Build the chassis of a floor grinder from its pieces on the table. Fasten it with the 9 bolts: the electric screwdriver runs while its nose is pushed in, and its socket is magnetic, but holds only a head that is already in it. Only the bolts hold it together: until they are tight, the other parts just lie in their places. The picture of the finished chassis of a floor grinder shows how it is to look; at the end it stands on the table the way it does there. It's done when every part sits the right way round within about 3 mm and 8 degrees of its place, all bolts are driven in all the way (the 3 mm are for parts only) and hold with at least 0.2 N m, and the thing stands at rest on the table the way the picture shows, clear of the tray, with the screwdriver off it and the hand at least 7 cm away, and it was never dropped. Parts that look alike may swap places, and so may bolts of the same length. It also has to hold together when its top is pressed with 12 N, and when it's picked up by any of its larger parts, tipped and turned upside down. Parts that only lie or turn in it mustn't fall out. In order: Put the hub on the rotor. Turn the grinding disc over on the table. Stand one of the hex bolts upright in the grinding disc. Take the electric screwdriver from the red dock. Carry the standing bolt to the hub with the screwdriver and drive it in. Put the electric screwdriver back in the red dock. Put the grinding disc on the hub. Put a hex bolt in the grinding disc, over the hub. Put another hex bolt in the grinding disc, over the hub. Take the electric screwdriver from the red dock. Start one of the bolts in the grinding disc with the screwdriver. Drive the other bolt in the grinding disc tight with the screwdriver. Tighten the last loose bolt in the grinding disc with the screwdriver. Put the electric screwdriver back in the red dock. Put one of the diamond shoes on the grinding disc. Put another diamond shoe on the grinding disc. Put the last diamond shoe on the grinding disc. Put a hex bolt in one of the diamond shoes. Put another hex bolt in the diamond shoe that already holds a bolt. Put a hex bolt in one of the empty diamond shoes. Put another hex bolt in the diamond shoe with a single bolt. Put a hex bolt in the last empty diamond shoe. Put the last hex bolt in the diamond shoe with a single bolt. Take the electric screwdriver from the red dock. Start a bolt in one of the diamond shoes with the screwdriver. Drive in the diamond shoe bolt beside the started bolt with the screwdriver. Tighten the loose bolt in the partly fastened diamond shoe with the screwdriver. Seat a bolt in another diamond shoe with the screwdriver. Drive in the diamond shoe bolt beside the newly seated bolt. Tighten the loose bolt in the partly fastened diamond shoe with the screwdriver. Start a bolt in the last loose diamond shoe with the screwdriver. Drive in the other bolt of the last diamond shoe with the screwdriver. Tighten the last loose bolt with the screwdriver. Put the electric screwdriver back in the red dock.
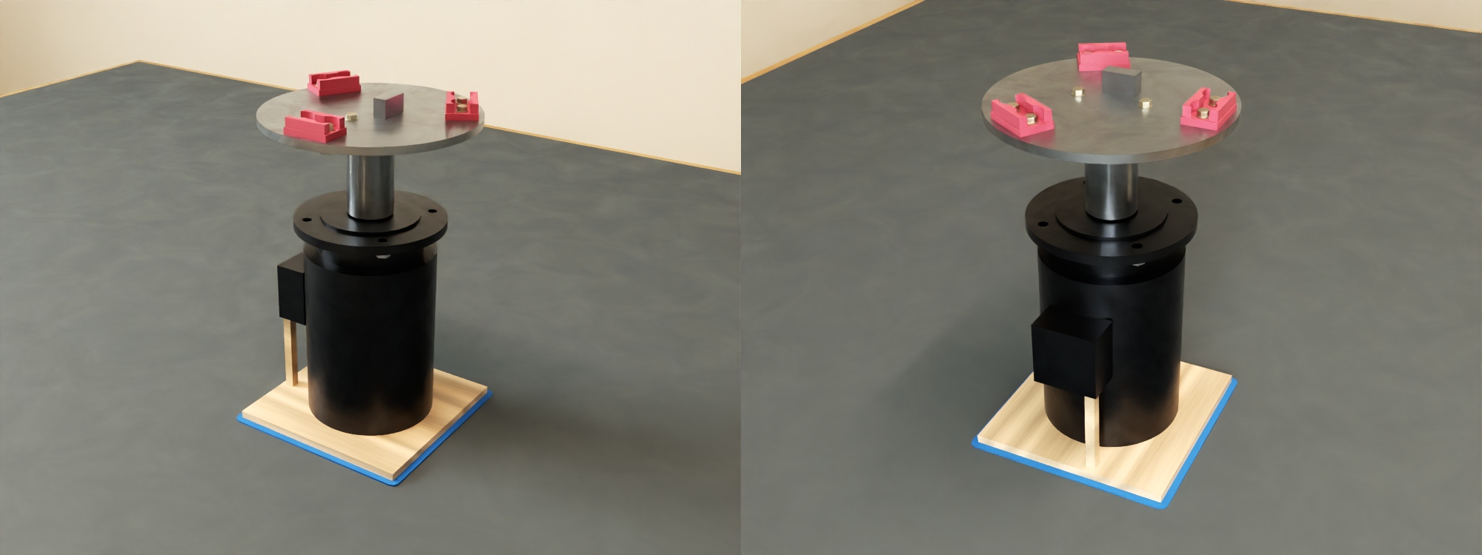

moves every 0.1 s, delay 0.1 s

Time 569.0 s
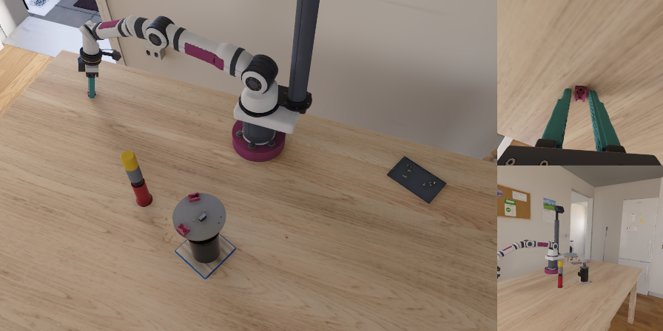C555 R363781523472596493528501404028

hold
R500500500500500500473
hold
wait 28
R500499500
R500497500
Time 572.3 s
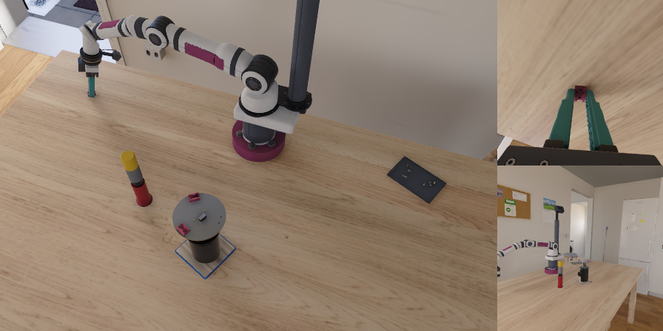C555 R363781523472596493528501404017

R500490499
R500484497
R502479486500499498500
R504476472500498496500
R506477459500497495500
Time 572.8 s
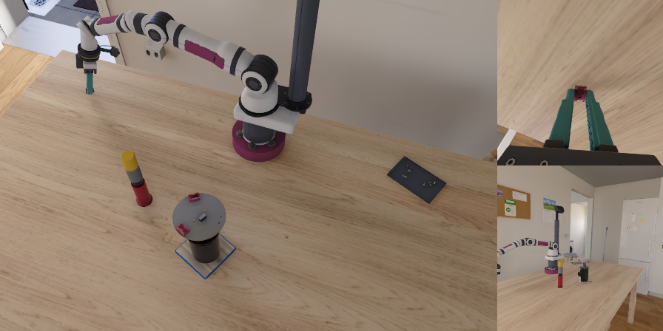C555 R363774519474596493528501404017

R509480451501497494500
R511484448501496494500
R512486447501495495500
R512487448500495496500
R512487448500495496500
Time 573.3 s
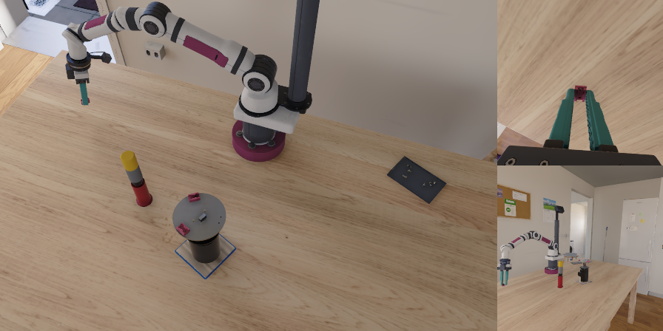C555 R369765494482598494535501406017

R512486447499494497500
R512486446499494498500
R512486446499493498500
R513486446499493498500
R514485447499493499500
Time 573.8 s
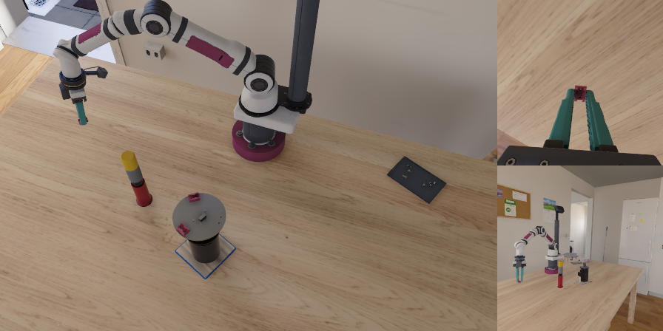C555 R375757466486599493545500411017

R516485449499493500500
R518485450498493499500
R519485450498493499500
R521485450499492499500
R523485452499492500500
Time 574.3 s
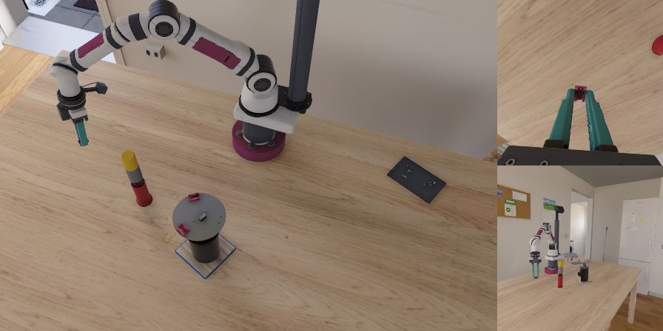C555 R384749440487599490556499417017

R525484453498492500500
R527484454498492500500
R529483455498492500500
R531483456498492500500
R533482458498492500500
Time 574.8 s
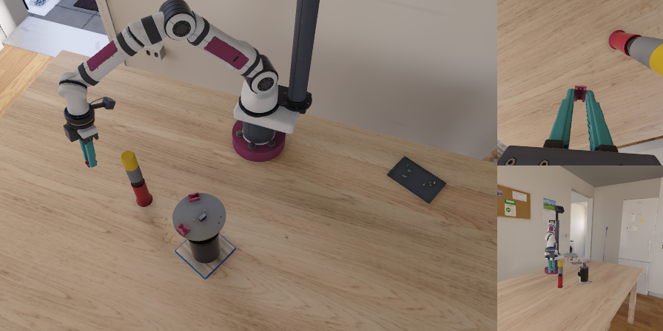C555 R399741416487598487567499426017

R534482459498492501500
R536481461497492501500
R538481464497492500500
R540481466497492500500
R541481467497492501500
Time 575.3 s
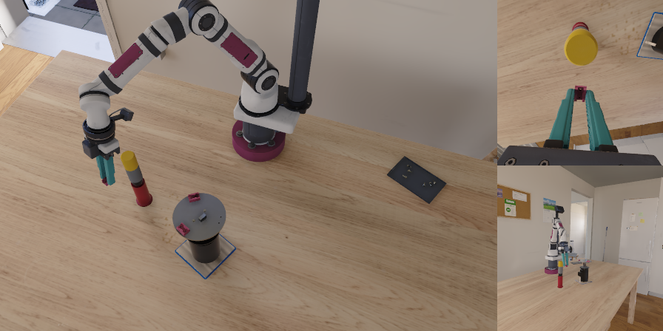C555 R418731396487597482577498436017

R543481469497492501500
R545482472497491500500
R547484475497491500500
R549486476498491500500
R551490479498490500500
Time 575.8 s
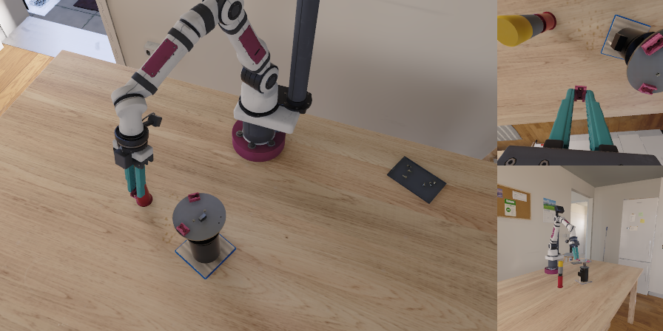C555 R438722383487596476585498447017

R552493481499489500500
R553497484499489500500
R554500486500489500500
R553504489500489500500
R551509491500490500500
